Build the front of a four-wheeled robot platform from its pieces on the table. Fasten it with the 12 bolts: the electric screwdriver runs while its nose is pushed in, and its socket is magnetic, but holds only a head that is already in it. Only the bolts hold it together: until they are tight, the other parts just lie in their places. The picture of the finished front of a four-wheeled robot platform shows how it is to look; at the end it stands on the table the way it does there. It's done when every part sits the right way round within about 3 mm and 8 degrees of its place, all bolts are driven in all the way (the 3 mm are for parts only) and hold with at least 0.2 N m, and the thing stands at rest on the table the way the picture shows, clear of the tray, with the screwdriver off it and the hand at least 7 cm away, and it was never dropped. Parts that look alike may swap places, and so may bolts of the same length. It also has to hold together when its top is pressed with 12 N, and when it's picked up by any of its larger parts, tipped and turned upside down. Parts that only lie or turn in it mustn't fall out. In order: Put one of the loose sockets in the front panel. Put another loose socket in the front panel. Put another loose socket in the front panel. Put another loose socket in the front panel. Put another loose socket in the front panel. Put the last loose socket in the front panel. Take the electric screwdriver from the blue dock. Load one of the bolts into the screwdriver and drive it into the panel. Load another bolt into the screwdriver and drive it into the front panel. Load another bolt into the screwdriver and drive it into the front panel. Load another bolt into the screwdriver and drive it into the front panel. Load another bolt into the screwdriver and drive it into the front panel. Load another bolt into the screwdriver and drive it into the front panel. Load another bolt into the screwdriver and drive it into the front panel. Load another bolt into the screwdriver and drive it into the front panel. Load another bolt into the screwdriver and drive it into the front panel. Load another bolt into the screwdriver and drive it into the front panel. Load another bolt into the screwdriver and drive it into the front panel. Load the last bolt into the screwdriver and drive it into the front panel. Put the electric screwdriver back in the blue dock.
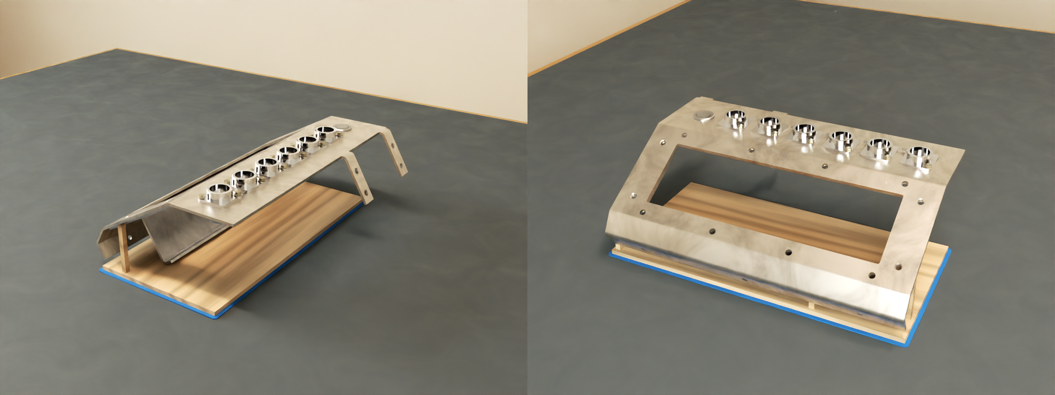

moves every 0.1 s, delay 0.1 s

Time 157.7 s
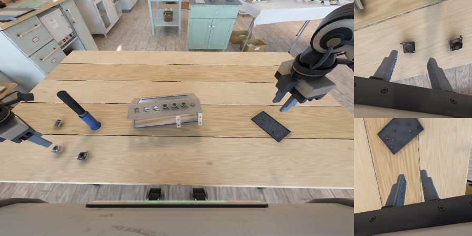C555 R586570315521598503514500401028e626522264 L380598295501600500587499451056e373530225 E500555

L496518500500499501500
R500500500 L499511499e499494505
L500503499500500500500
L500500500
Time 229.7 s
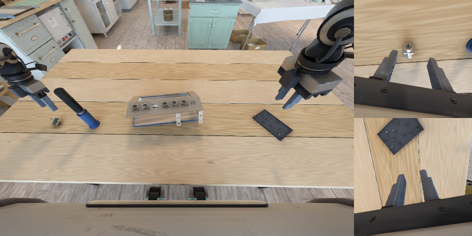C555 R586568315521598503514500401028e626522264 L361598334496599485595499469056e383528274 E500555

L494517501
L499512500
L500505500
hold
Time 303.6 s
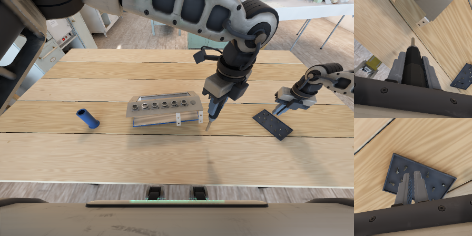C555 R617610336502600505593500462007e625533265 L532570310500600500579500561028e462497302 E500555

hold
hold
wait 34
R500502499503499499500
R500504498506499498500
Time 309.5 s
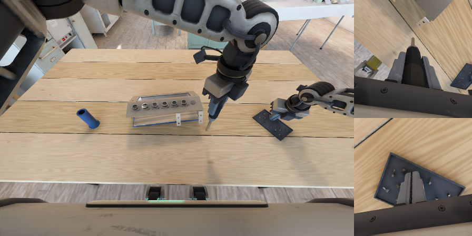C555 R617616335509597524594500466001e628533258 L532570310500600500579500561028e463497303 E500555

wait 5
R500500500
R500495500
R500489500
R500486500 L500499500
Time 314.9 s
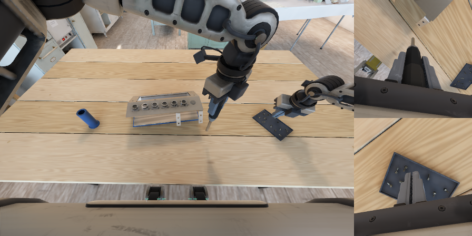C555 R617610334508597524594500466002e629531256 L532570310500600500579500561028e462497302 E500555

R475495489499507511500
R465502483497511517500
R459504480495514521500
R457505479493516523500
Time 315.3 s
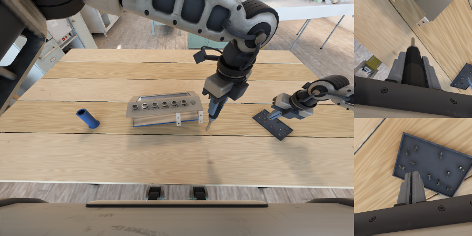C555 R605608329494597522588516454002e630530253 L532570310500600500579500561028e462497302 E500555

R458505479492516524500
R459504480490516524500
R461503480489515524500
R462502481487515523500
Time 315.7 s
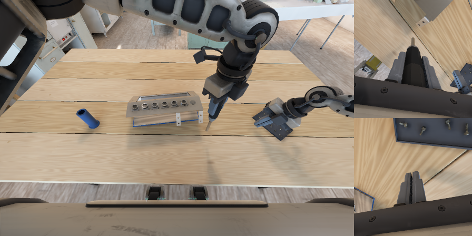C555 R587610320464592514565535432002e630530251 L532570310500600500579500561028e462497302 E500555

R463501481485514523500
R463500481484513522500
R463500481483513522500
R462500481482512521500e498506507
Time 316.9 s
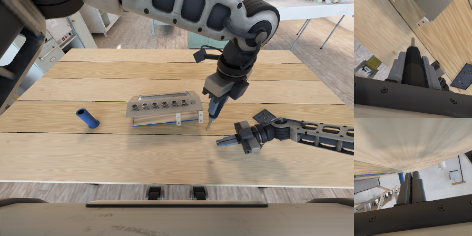C555 R541610298410543492509500400002e626542257 L532570310500600500579500561028e462497302 E500555

R480500496
R488500498
hold
hold
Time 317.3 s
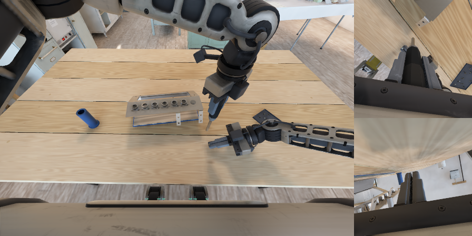C555 R533610297410544492509500400002e625544260 L532570310500600500579500561028e462497302 E500555

hold
hold
R500500500
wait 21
L501500494
L502501486
L503501478
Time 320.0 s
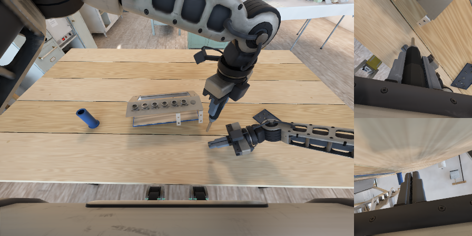C555 R533610297410544492509500400002e625544260 L532570308500600500579500561028e463497302 E500555

L503501474
L502500476
L501500482
L501500490
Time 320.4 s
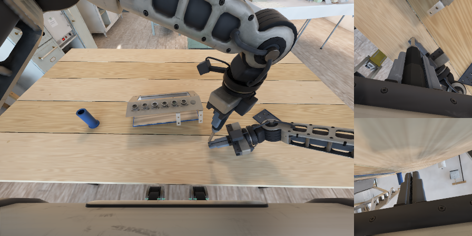C555 R533610297410544492509500400002e625544260 L533571298500600500579500561028e464495301 E500555

hold
L500499499
R500499500
hold
hold
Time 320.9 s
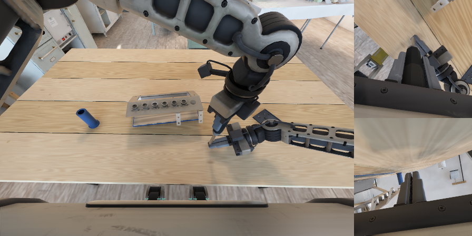C555 R533610297410544492509500400002e625544260 L533571297500600500579500561028e465494301 E500555

hold
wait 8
L500502500
L499504500
L499504500
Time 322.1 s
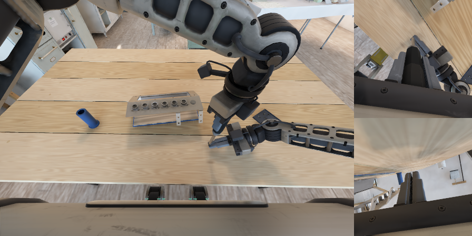C555 R534610297410544492509500400002e625544260 L533572297500600500579500561028e465494301 E500555

L500503500
L500502500
L500501501
L500501500
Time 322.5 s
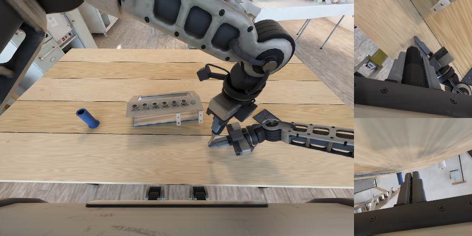C555 R533610297410544492509500400002e625544260 L533573297500600500579500561028e465495301 E500555

hold
L500500499
hold
L500500500
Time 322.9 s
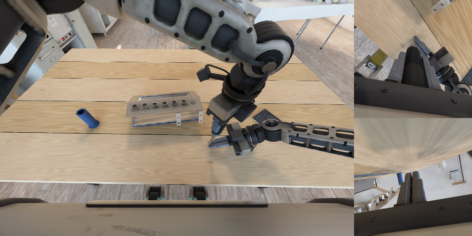C555 R534610297410544492509500400002e625544260 L533574297500600500579500561028e465495301 E500555

hold
hold
L500501500
hold
hold
R500499500
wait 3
L500500500500505500500
L500499500500511500500
L500499500500514500500
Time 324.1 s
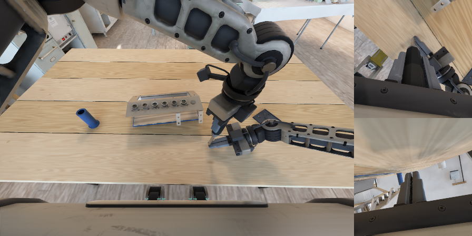C555 R534610297411544492509500400002e625544260 L533574297500600500581500559028e465495301 E500555

L501500500500515500500
L500500500500515500500
L500500500500515500500
L500499500500515500500
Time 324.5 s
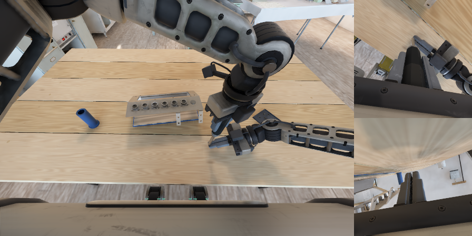C555 R533610297410543492509500400002e625544260 L533574297500600500593500537028e465497302 E500555

L500499500500515500500
L500499500500515500500
L500499500500515500500
L500499500500515500500
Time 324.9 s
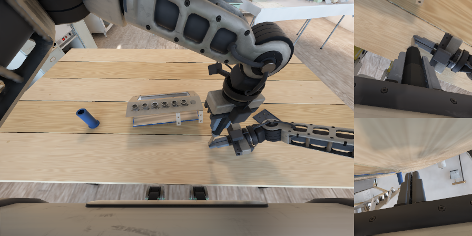C555 R534610297410544492509500400001e625544260 L533574297500600500598500518028e464498302 E500555

L500499501500515500500
L500499501500515500500
L500499501501514500500
L500499500501509500500
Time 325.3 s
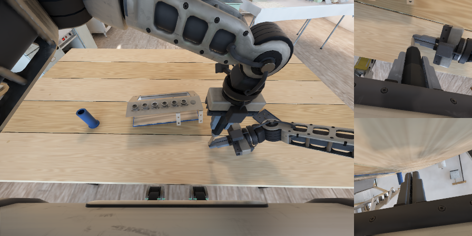C555 R534610297410544492509500400002e625544260 L533574297500600500600500496028e464500303 E500555

hold
hold
hold
L500499501
hold
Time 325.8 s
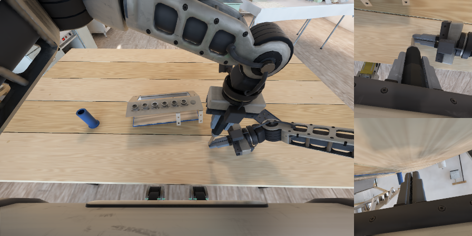C555 R534610297410544492509500400002e625544260 L533574297500600500599500488028e464500303 E500555

hold
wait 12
R500501500500500500514
R500501500500500500512
R500500500
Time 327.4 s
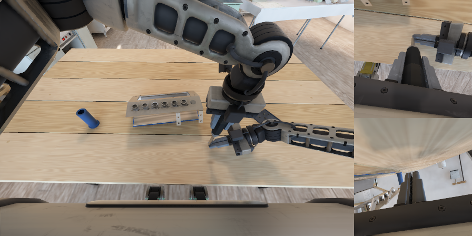C555 R534610297410544492509500400015e625544260 L533574297500600500599500488028e464500303 E500555

L500500499500501500500
hold
R507500501 L499496500
R517500502500500500495 L499490500
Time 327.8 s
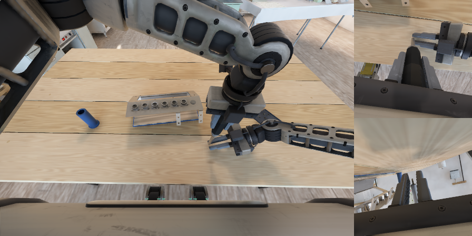C555 R534610297410543492509500400014e625544259 L533574297500600501599500487028e464500303 E500555

R528500503501499499500 L500482500500499500500
R535499505502499497500 L500476499
R541498509506498492500 L499467501500498500500
R545497513510495486500 L497458502500497500500
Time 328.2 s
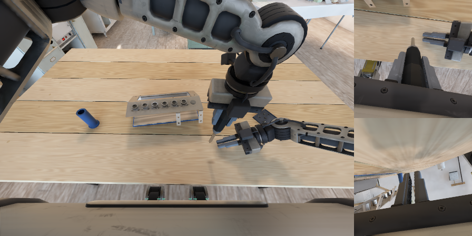C555 R546610298412547492510502401007e628539255 L533566297500600501599500488028e462495302 E500555

R548497515514492481500 L486459506500496500500
R550497517516490477500 L472466512500495500500
R550497518516488475500 L461480518499495500500
R549497517515486475500 L455493521499496500500
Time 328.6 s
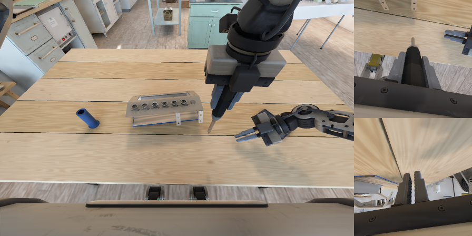C555 R567608305430572495525518405007e630532250 L525550301500600501600500494028e450489301 E500555

R549497516513485474500e502488498 L452500522500496500500e453500499
R548496515512484474500 L450500521500496500500
R549495515511483474500 L449498521500496500500
R551495515509483474500 L449498522500495501500
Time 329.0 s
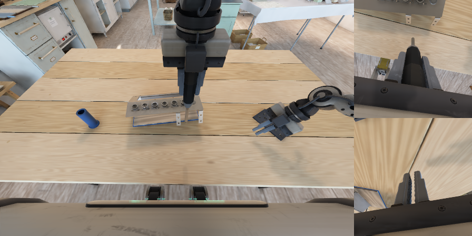C555 R586607311458591499550522416007e631529249 L507550309501600500600499500028e435490300 E500555

R551494516507484475500 L449499523500495501500
R549494515505485478500 L450500524500496500500
R541500513502488483500 L451500524500496500500
R531507511501492488500 L452500524500496500500
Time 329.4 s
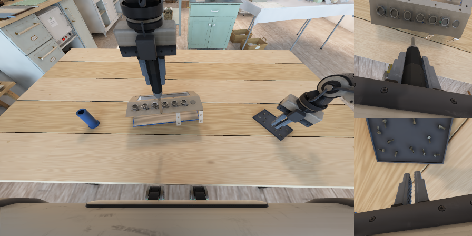C555 R607605318492600503573508433007e631528250 L485550319501600500600499506028e416494296 E500555

R519514507501496493500 L453500522500497501500e472506485
R507517502 L455499520500497501500
R501514499 L462499517
L471501512500498500500
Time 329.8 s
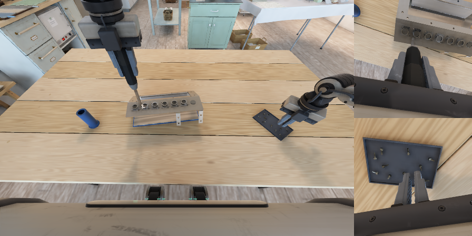C555 R616610321503600504579500438007e630530253 L462550329500600500599500512028e401498288 E500555

L483504507
L492507503
L498506501
hold
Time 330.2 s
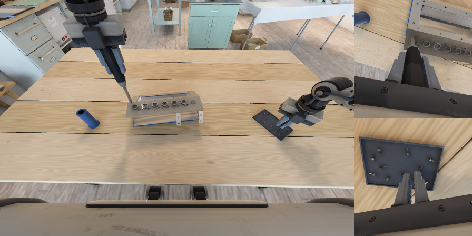C555 R616611321503600504579500438007e630530253 L456552332500600500599500513028e399500287 E500555

R500500500
hold
L500499500
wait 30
L500500500
L500501500
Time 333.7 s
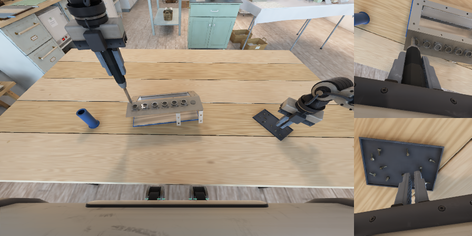C555 R616611321503600504579500438007e630530253 L456553332500600500599500513028e399500287 E500555

L500502500
hold
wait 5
L500500500
L500501500
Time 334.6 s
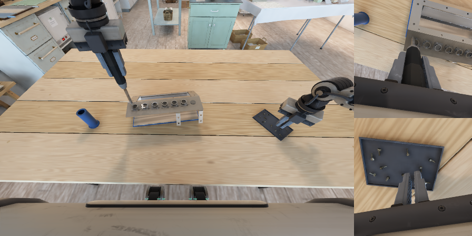C555 R616611321503600504579500438007e630530253 L456554332500600500599500513028e399500287 E500555

L500502500
L500502500
L500502500
L500502500
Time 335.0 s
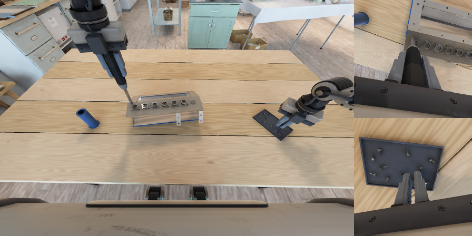C555 R616611321503600504579500438007e630530253 L456555332500600500599500513028e399501287 E500555

L500502500
hold
hold
hold
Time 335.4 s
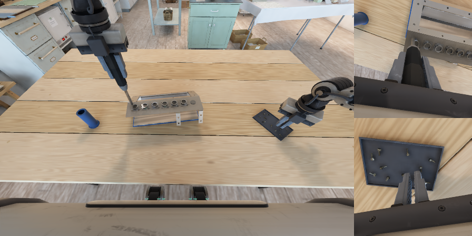C555 R616611321503600504579500438007e630530253 L456556332500600500599500513028e399501287 E500555

hold
hold
hold
L500500499
L500501499
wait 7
L500500500
hold
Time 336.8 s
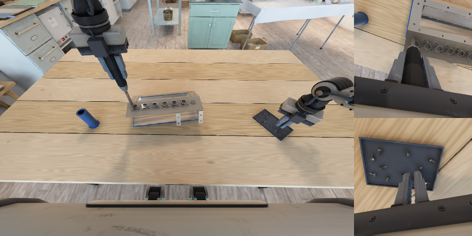C555 R616611321503600504579500438007e630530253 L456556332500600500599500513028e399502287 E500555

hold
hold
hold
hold
hold
L500500500
hold
L500501500
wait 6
L500502500
L500504500
L500505500
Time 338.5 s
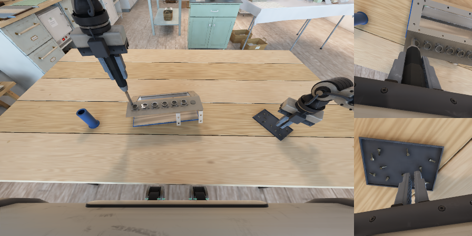C555 R616611321503600504579500438007e630530253 L456557332500600500599500513028e398502287 E500555

L500505500
hold
hold
hold
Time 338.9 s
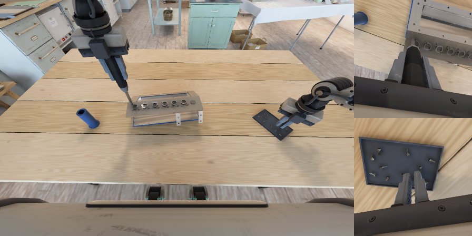C555 R616611321503600505579500438007e630530253 L456557332500600500599500513028e398502288 E500555

hold
hold
hold
L499501500
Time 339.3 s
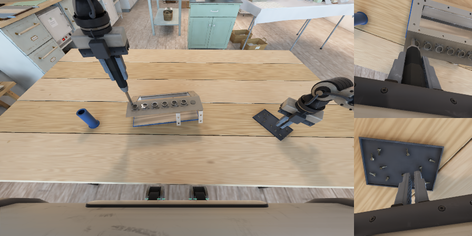C555 R616611321503600504579500438007e630530253 L456557332500600500599500513028e399502288 E500555

L500500500
L500499500
hold
hold
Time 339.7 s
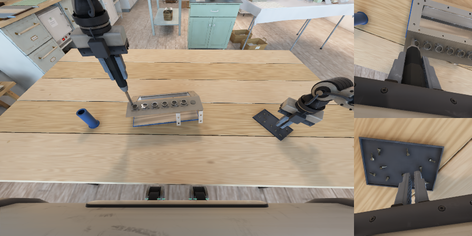C555 R616611321503600504579500438007e630530253 L456557332500600500599500513028e399502287 E500555

L500500500
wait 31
R500501500501499499500
R500503499503499497500 L500502500
R499505498505499496500 L500504500
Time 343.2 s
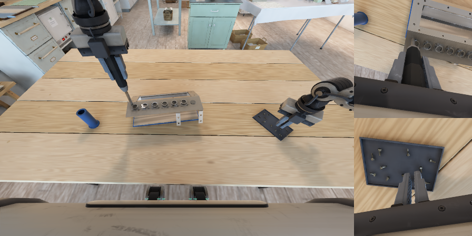C555 R616611321504600506579500439007e630530253 L456557332500600500599500513028e399502287 E500555

R499506498508498494500 L500505500
R499505498510498493500 L500506500
R498505498508498494500
R498505498505499496500
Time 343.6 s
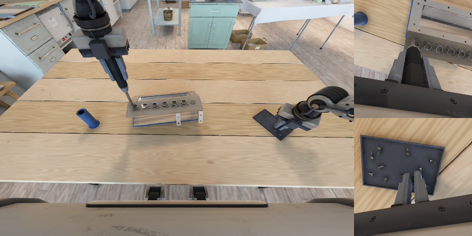C555 R616614320513598518581500441007e631529250 L456557332500600500599500513028e398502288 E500555

R498504499
R499503500
R500503500
R500504500 L500505500
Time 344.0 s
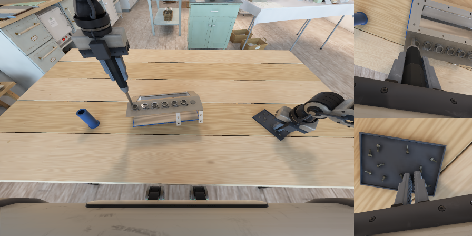C555 R615615320515597521581500441007e631529249 L456558332500600500599500513028e398502288 E500555

R500504500
R500503501
hold
L500504500500500500500
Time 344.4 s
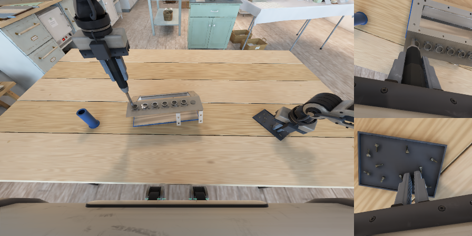C555 R616616320515597521581500441007e631530249 L456558332500600500599500513028e399502288 E500555

R500503501500500500493
hold
hold
hold
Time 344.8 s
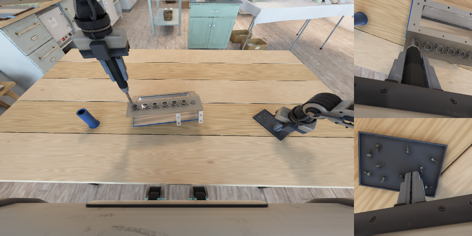C555 R615616320515597521581500441001e631530249 L456558332500600501599500513028e399502288 E500555

hold
L500504501
hold
hold
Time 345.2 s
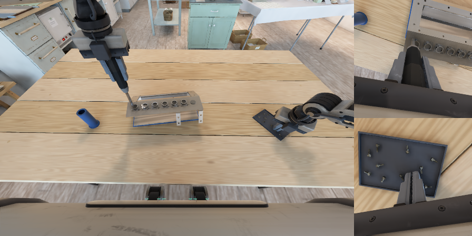C555 R615616320515597521581500441002e631530249 L456558332500600500599500513028e399502288 E500555

R500501500
R500496500
R500490500 L500504500
R500487500
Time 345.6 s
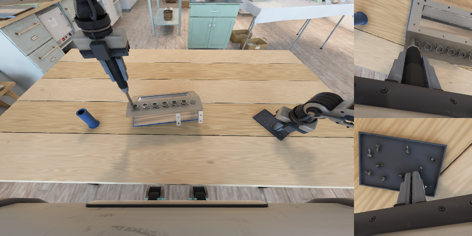C555 R615615320515597521581500441002e631529249 L456558332500600500599500513028e398502288 E500555

R500489500 L500504500
R501494500
hold
R500500501
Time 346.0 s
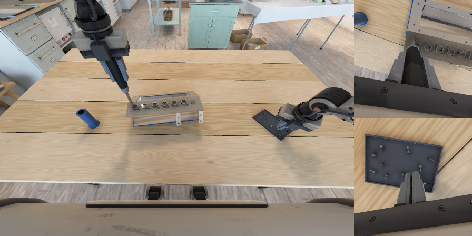C555 R616611320515597521581500442002e631528247 L456558332500600500599500513028e398502288 E500555

L500504500
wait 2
L499502500
L499500500
L499499500
hold
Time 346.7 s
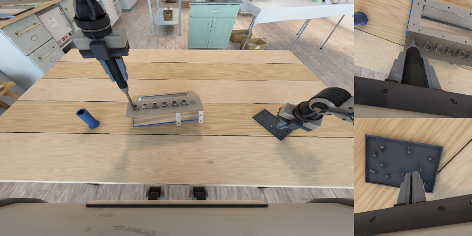C555 R615611320515597521581500441002e631528247 L456558332500600500599500513028e398502287 E500555

L500500500
hold
hold
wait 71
R498494499 L500495500
